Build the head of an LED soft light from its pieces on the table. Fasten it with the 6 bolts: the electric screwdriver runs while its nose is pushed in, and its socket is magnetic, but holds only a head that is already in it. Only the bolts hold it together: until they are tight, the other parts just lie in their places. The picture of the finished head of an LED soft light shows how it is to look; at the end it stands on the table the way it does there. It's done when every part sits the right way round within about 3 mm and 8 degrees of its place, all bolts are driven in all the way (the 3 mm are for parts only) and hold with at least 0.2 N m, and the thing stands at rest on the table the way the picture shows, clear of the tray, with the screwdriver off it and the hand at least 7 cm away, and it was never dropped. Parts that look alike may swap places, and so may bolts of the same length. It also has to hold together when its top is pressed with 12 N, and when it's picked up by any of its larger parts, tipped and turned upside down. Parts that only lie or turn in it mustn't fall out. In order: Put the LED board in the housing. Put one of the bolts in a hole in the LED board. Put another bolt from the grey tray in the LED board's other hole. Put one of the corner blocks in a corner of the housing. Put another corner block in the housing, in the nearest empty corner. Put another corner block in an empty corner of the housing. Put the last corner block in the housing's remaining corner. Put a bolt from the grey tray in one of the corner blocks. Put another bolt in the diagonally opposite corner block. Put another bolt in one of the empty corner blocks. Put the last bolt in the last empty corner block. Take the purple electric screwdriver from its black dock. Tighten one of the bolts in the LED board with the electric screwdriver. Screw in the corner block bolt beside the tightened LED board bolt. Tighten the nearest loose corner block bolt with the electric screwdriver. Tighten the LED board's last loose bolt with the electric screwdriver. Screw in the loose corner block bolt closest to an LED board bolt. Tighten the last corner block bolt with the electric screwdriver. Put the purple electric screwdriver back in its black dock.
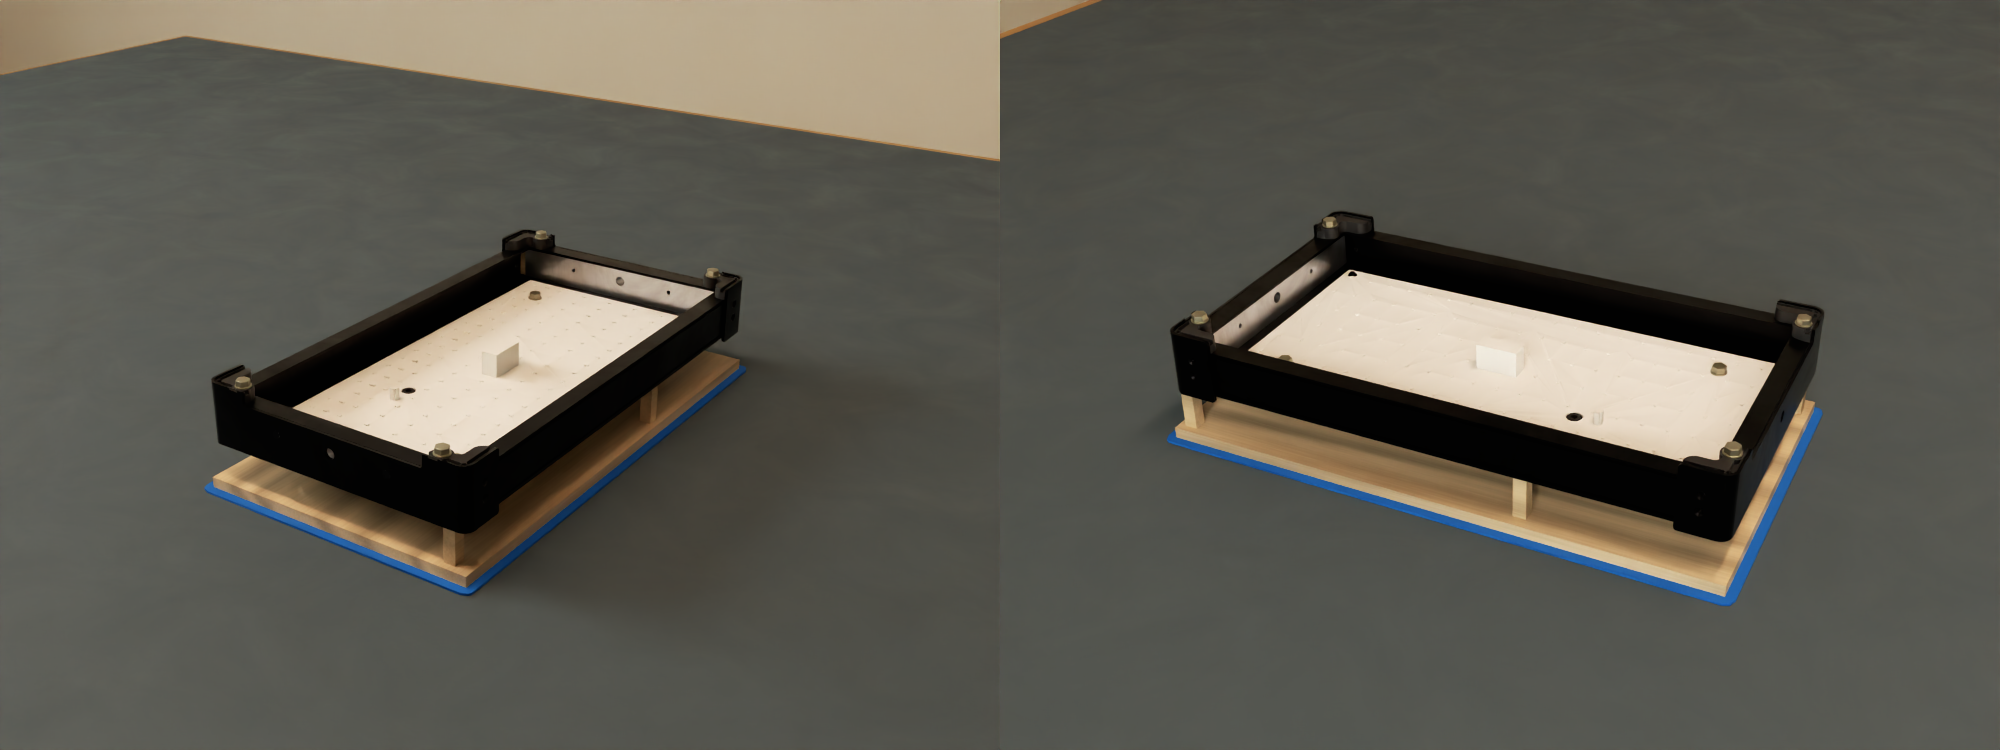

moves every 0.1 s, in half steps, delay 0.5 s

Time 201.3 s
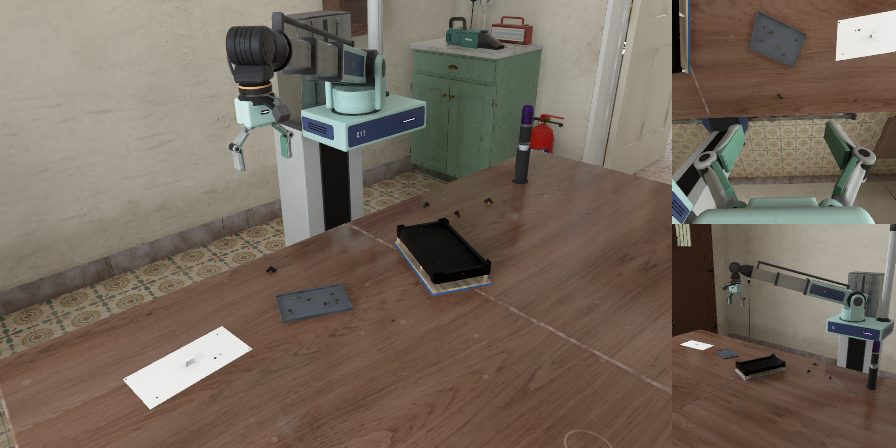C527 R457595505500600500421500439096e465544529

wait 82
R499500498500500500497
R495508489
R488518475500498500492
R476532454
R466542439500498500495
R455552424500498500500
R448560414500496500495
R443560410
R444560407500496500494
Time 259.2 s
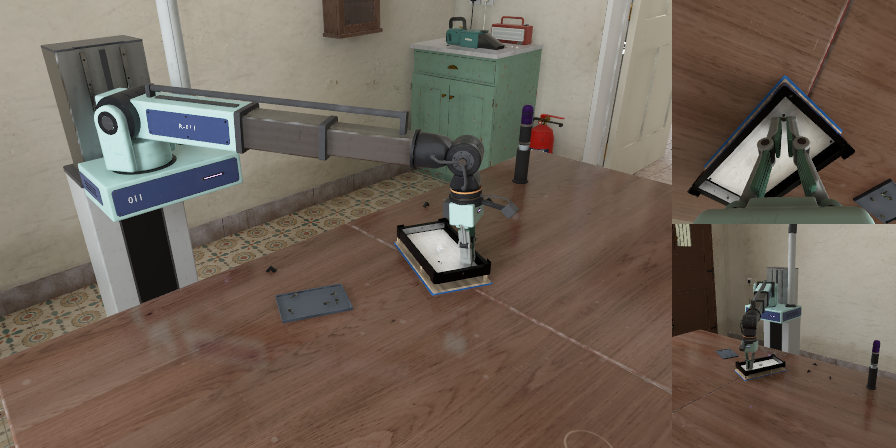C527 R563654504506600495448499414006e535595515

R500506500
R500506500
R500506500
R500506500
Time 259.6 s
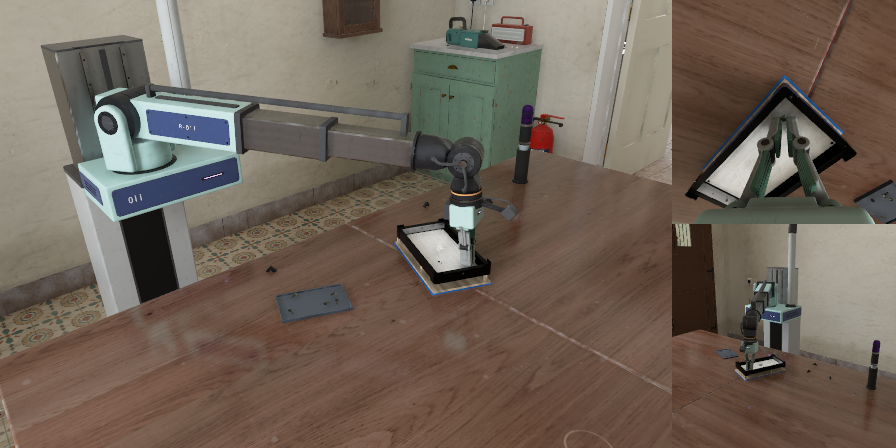C527 R563655504506600495448499414006e536596515

R500508500
hold
R500506500
R500506500501500502500
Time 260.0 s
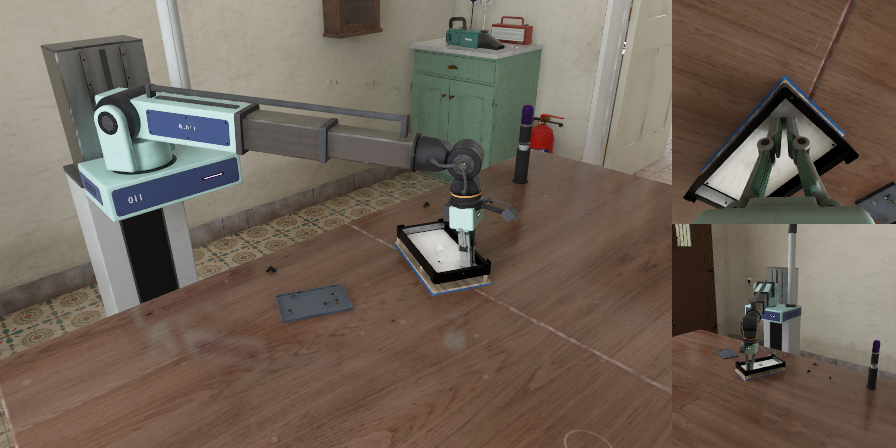C527 R563656504506600495448499414006e536597515

hold
R500504500
hold
hold
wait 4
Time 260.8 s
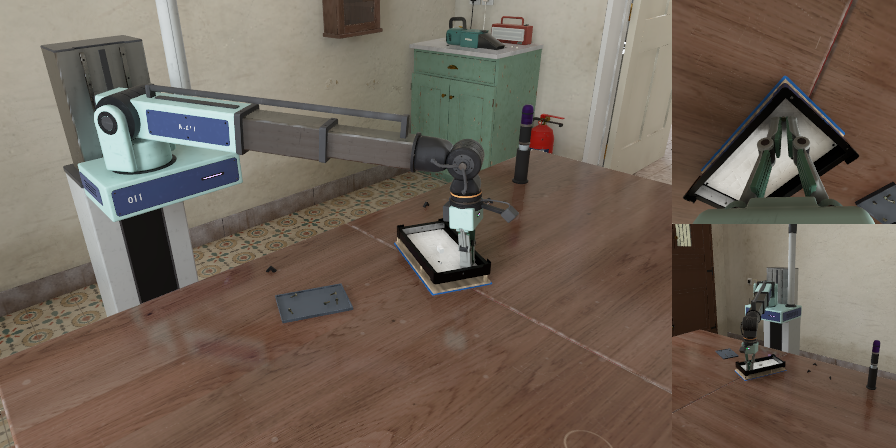C527 R563656504506600495448499414006e536597515

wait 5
R502502499
R501504497
R504504498
hold
R503504501
hold
R501504502
hold
R499504503
hold
R498504501
R497504499
hold
hold
R499502498
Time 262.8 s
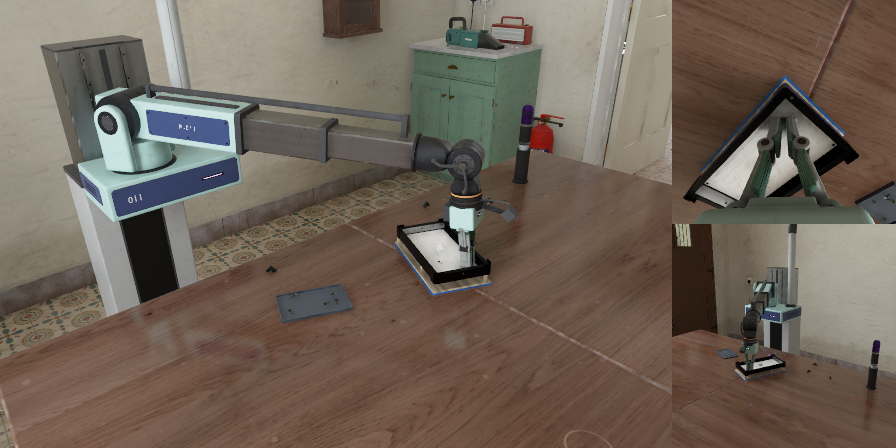C527 R563656504506600495448499414006e536597515

R501504497
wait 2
R502504499
R500504500
R500502500
hold
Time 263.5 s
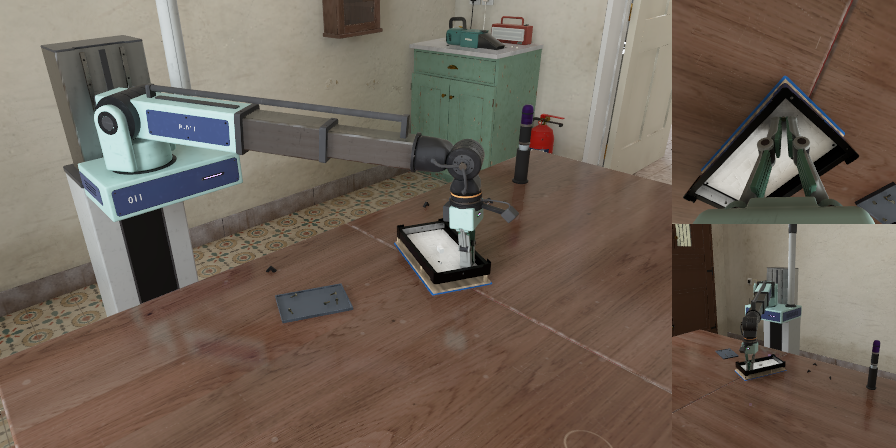C527 R563656504506600496448499414006e536597515

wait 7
R499502503
hold
R499504503
R501504502
hold
R503504501
hold
R504504498
hold
R503504496
R501504497
R498504496
hold
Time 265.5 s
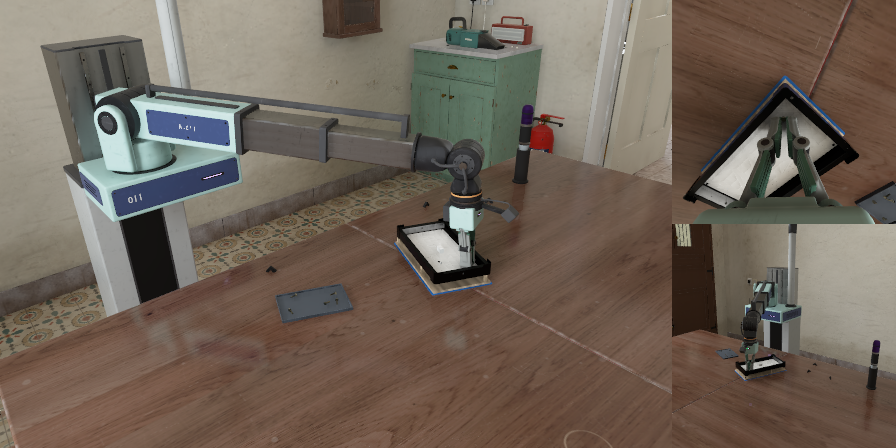C527 R563656504506600495448499414006e536597515

R497504499
hold
R496504502
R497504504
R499504503
R500504500
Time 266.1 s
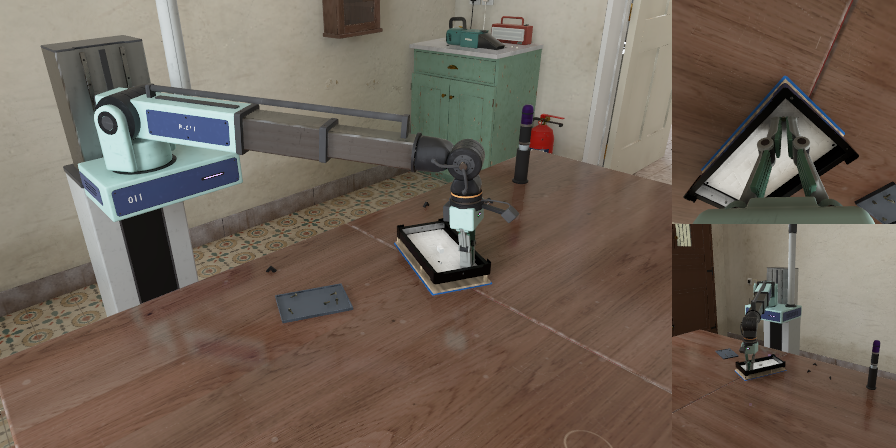C527 R563656504506600496448500414006e536597515

hold
R500502500
hold
R500502500
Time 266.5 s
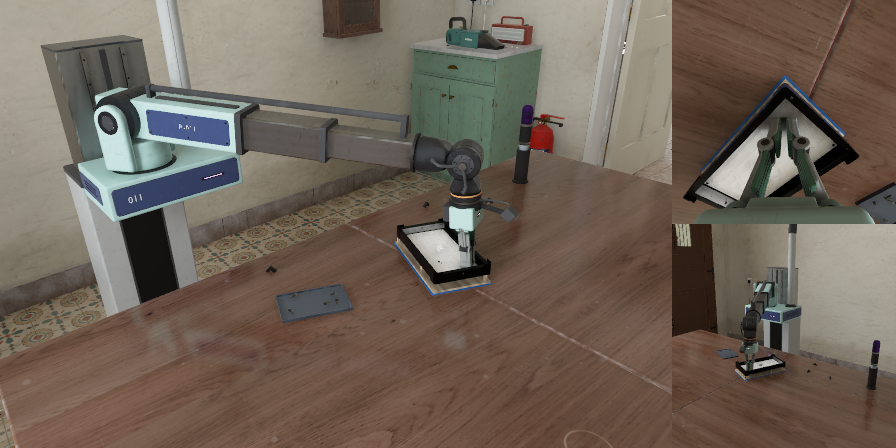C527 R563656504506600495448499414006e535597515

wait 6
R501504497
R503504496
R504504498
R504504500
R504504503
hold
R502504504
R499504503
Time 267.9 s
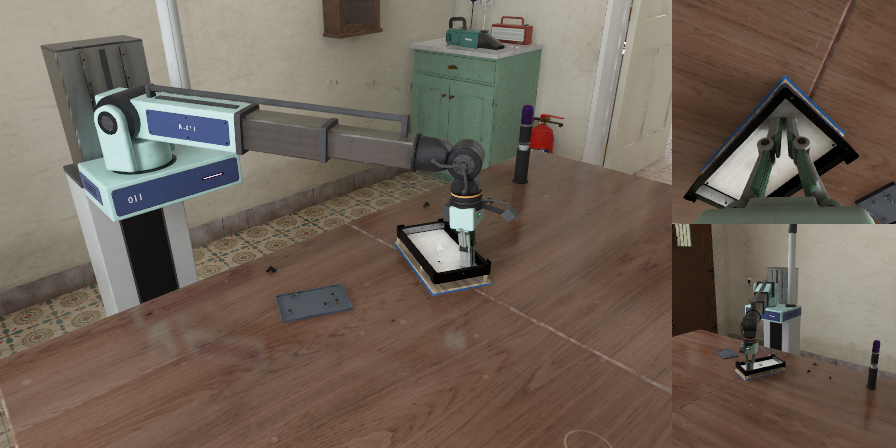C527 R563656504506600496448499414006e536597515

hold
R496504502
hold
R496504500
R497504499
R498504496
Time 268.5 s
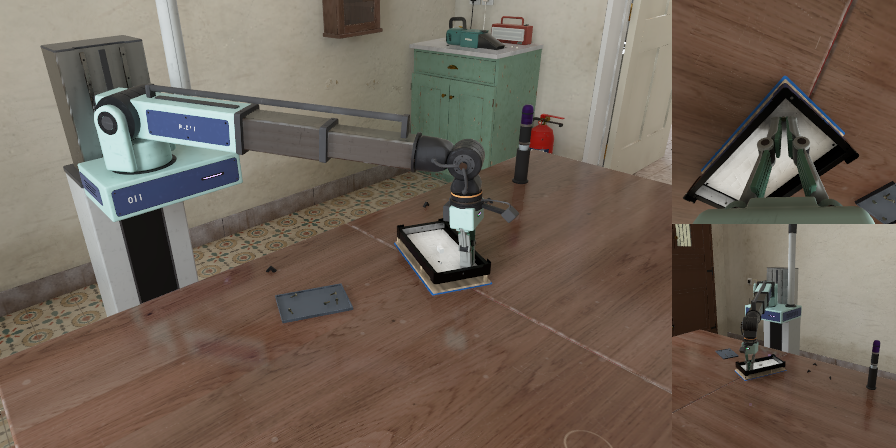C527 R563656504506600495448499414006e536597515

hold
R501504497
R503504496
R504504498
R502504499
R500502500
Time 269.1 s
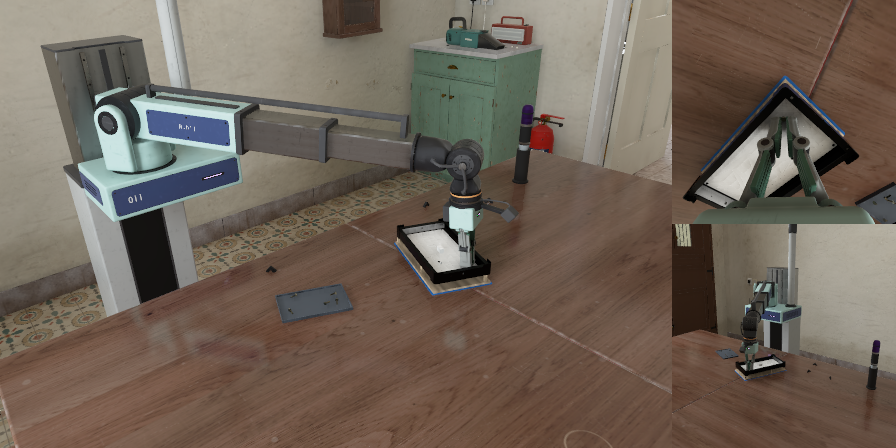C527 R563656504506600496448499414006e536597515

hold
hold
hold
hold
hold
